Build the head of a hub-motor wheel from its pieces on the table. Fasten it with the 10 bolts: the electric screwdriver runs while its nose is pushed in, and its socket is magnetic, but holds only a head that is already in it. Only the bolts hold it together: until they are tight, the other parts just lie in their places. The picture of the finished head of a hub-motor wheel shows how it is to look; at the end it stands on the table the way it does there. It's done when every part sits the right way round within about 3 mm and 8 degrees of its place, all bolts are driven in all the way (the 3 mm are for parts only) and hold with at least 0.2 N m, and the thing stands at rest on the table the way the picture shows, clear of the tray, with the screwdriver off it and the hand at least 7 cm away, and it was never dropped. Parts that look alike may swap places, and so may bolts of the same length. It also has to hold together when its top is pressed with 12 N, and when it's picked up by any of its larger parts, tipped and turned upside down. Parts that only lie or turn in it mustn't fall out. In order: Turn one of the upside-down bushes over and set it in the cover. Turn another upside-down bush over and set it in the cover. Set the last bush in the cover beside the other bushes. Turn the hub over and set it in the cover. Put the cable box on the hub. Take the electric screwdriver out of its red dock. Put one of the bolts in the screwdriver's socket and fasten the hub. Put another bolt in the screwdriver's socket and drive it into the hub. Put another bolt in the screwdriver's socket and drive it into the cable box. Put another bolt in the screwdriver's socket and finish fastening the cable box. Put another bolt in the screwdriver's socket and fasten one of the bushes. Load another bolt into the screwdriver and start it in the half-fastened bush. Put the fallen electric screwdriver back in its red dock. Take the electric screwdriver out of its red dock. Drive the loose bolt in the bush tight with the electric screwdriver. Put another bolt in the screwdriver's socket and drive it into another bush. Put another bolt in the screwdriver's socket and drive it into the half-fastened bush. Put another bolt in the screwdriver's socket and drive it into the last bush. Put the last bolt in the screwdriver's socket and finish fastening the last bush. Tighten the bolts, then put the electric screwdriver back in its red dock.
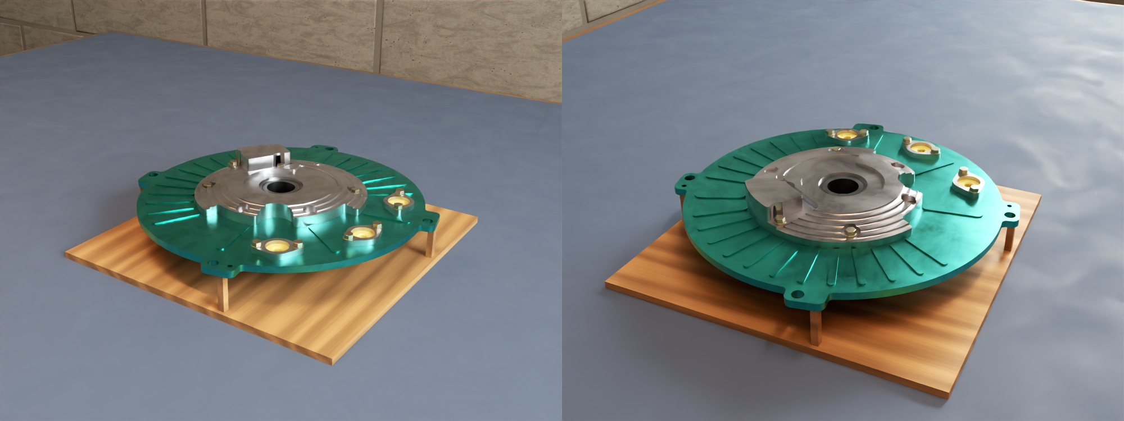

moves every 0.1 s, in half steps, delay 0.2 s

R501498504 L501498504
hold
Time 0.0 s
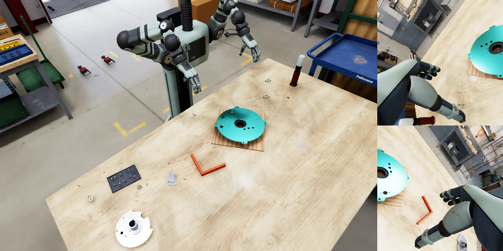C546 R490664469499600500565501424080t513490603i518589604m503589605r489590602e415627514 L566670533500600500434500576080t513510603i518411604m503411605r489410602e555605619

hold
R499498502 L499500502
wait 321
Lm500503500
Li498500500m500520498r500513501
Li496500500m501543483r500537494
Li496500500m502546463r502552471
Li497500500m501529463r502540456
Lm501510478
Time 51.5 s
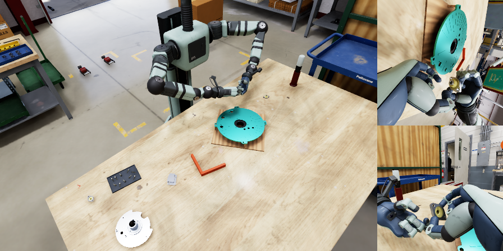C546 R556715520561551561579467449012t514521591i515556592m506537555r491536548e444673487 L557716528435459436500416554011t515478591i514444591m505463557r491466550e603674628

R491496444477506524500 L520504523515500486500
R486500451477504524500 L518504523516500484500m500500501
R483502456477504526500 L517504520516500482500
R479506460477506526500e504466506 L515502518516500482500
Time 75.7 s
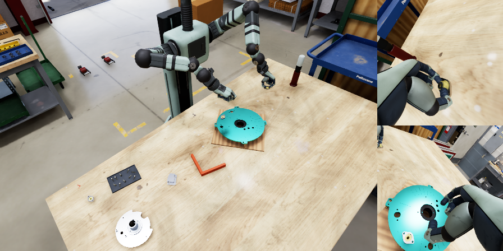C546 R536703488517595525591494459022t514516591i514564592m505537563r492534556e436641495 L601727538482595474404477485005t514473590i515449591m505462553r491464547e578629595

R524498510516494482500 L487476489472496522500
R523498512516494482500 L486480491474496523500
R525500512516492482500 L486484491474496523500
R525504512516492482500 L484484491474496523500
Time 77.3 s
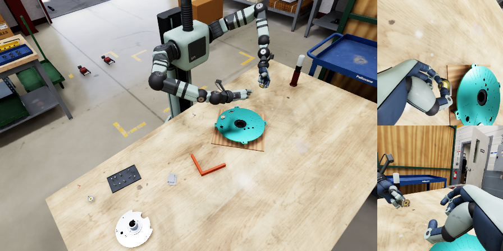C546 R562704500550552570586462466022t514516591i514564592m505537563r492534556e449670487 L587713525443520420444420520004t515473590i515449591m505462553r491464547e599650631

R537510529513496481500 L483494486475500524500
R536512533512498483500 L483496486475500524500
R532510531511498487500 L482496486475500524500
R525508527508500490500 L482496484476500522500
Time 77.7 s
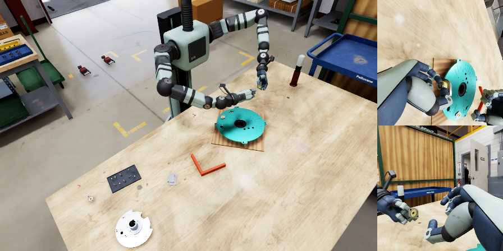C546 R570705505553539575582455465022t514516591i514564592m505537563r492534556e456678487 L584712522442497419456417534004t515473590i515449591m505462553r491464547e601657632

R517506520504500493500 L482494486479500518500
R510504514504500495500 L481494487484500516500
R504502508 L486494491489500509500t500496499
L491496495494500504500
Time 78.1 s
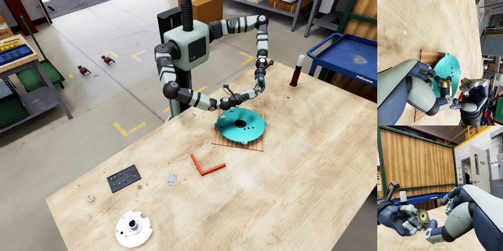C546 R575707511555531577579451463022t514516591i514564592m505537563r492534556e463685489 L580710518444473421471418549004t515473590i515449591m505462553r491464547e603667629

L494500498497500503500
hold
hold
hold
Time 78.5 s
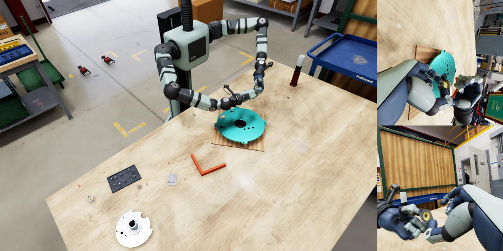C546 R575707511556530577579451463022t514516591i514564592m505537563r492534556e463685489 L579710517445469422473419551005t514473590i515449591m505462553r491464547e603668628

L497498501
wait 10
Lt501496498
R501500504498498499500
R505504510
R510506516497500497500 Lt501496499
R511508518497500497500
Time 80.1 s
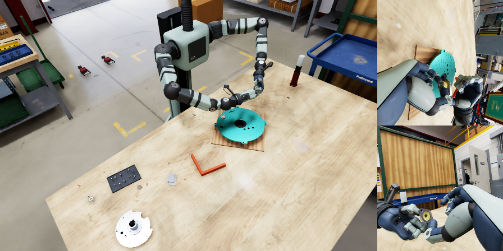C546 R576708511555531578579451463022t514516591i514564592m505537563r492534556e464685489 L579710517445469422473419551004t515473590i515449591m505462553r491464547e603668628

R512510521496498499500
R514510521
R511506518
R508504515
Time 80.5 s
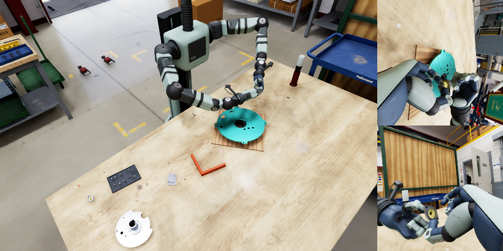C546 R578710515555532577579449465022t514516591i514564592m505537563r492534556e467687490 L579710517445469422473419551005t515473590i515449591m505462553r491464547e603668628

R503502511
R500500506
hold
hold
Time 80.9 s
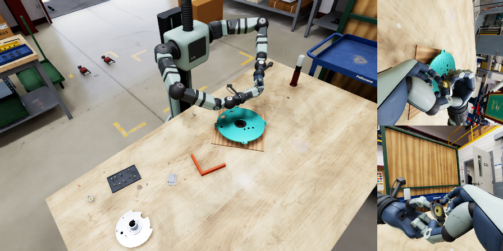C546 R581711518555532577579449465022t514516591i514564592m505537563r492534556e469688491 L579710517445469422473419551005t515473590i515449591m505462553r491464547e603668628

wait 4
Lt500496498
hold
hold
hold
Lt500496499
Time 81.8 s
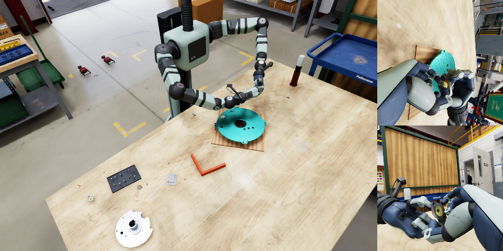C546 R581711518555532577579449465022t514516591i514564592m505537563r492534556e469688491 L579710517445469422473419551004t515473590i515449591m505462553r491464547e603668628

hold
hold
hold
hold
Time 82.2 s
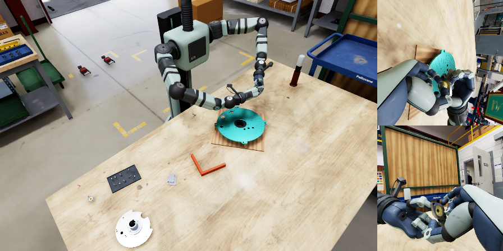C546 R581711518555532577579449465022t514516591i514564592m505537563r492534556e469688491 L579710517445469422473419551005t515473590i515449591m505462553r491464547e603668628

R500496500t500503500i500498500
Rt500505500i500495500
Rt501505500
Ri501495500
Ri501495500
Rt500499500i501495500
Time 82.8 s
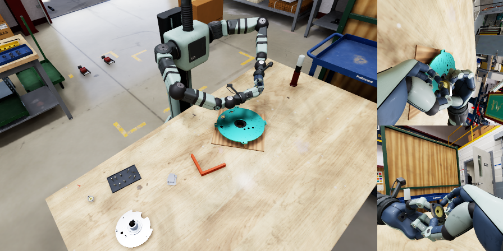C546 R581711518555532577579449465016t514519591i514560592m505537563r492534556e470687491 L579710517445469422473419551005t515473590i515449591m505462553r491464547e603668628

Rt500499499i500499499
Rt500502498i500497498m500500498r500500498
Rm500500497
Rt500504499i500496499r500500497
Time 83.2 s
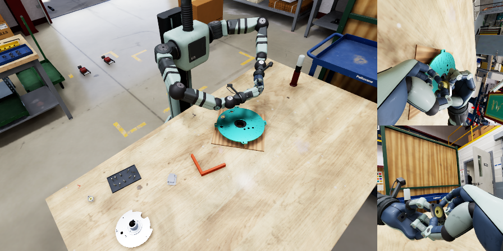C546 R581711518555532577579449465015t514519591i515556592m505537563r492534556e470687491 L579710517445469422473419551005t515473590i515449591m505462553r491464547e603668628

Rm500500497
Rr500500498
Rm500500497r500500498
Rt500503499i501495498r500500498 Lt501496498
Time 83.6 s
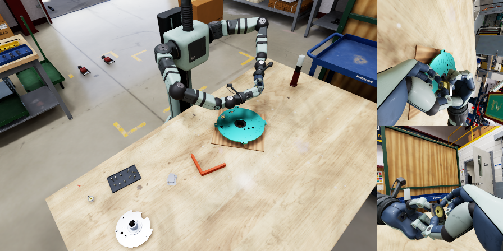C546 R581711518555532577579449465013t514521590i514556591m505537559r492534553e470687491 L579710517445469422473419551005t515473590i515449591m505462553r491464547e603668628

Rm500500497r500500498 Lt500497499i500503499
Rr500500498 Lt500499500i500501500
Lt500501500i500499500
Rr499501499
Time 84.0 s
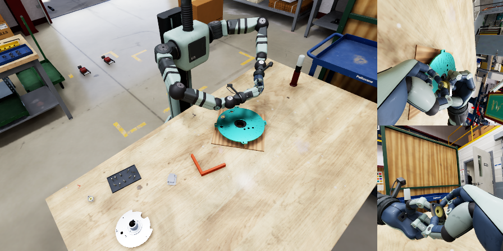C546 R581711518555532577579449465012t514521590i514556591m505537556r492534550e470687491 L579710517445469422473419551005t515473590i515449591m505462553r491464547e603668628

Lt500501500i500499500
Rr500501499 Lt500501500i500499500
Lt500504501i500497500
Lt500503500
Lm500500501r500500501
hold
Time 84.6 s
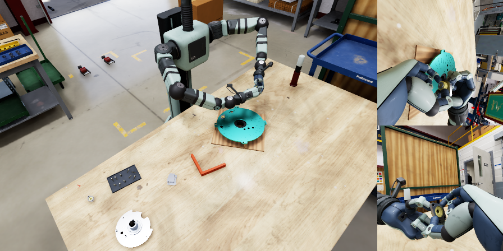C546 R581711518555532577579449465012t514521590i514556591m505537555r492535548e470687491 L579710517445469422473419551008t514476591i515446591m505462553r491464547e603668628

R496498499 Lm500501503r500501503
R493498496 L501500504m500500505r500501504
R489496490497500501500 L504502508i499499500m500500505r500501504
R480494483492500504500 L508504513501500498500m500500505r500501504
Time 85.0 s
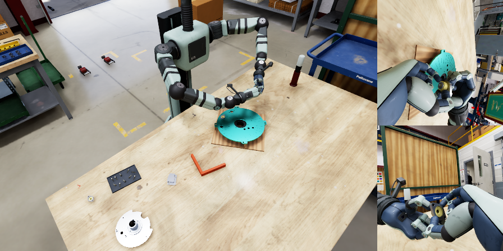C546 R581711518555532577579449465012t514521590i514556591m505537555r492535548e470687491 L579710517445469422473419551011t514477591i515445591m505463554r491464548e603668628

R472494476485500506500 L511504518503500497500m500501504r500501504
R462496469480498508500e466470489 L515504524506500496500
R453498464477498512500 L519504527508502494500m500500502e498492525
R450498460474498515500 L519504527513500492500
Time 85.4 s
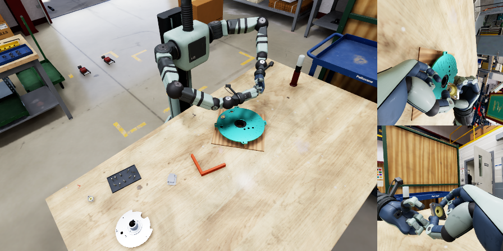C546 R577710514554538575580449468012t514521590i514556591m505537555r492535548e466683490 L581711520445471422472418550011t514478591i514444591m505463561r491466554e603668630

R448500458469496517500 L519502527516500489500
R451500457470496515500 L517496525517500487500
R452508461472496516500 L513502523517500487500
R452508461471496518500 L512502521517500487500
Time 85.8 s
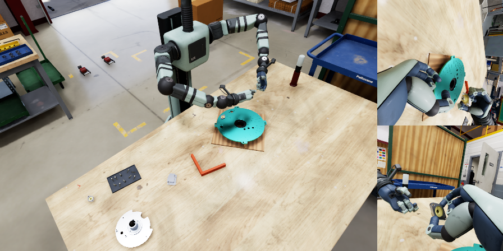C546 R567711505548557567586452480012t514521590i514556591m505537555r492535548e456674487 L586712525443481420467416543011t514478591i514444591m505464562r491466555e602665636

R453506464469496517500t501502499 L512500521519500487500
R452510466469496517500 L512498521519500487500
R451514463471496518500 L512498521517500487500
R453516464471494518500 L511498518517500487500
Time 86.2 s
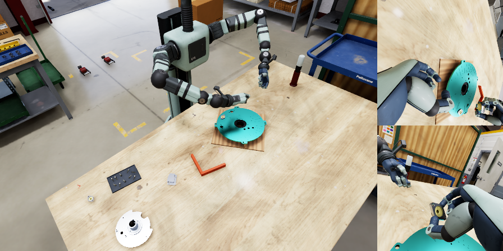C546 R556714496538576553591460492012t514521590i514556591m505537555r492535548e450664488 L589713530442498418459415531011t514478591i514444591m505464562r491466555e601659640

R455514464471494518500 L511500518519500487500
R455514462471496518500t499502499 L510500516519502487500
R455516462471496518500 L510500516517502487500
R455522462471494518500 L510498516517500487500
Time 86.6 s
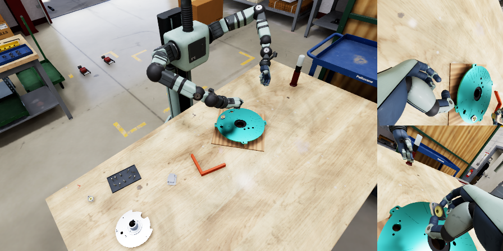C546 R544718485523592533597474504012t515521591i514556591m505537555r492535548e446653490 L592714535443517420449416518011t514478591i514444591m505464562r491466555e599652641

R455530462473494519500 L508498513516500489500
R456536467475496517500 L506498513514500490500
R461540472478496516500 L507498511511500491500
R467540479481496513500 L503498509508500494500
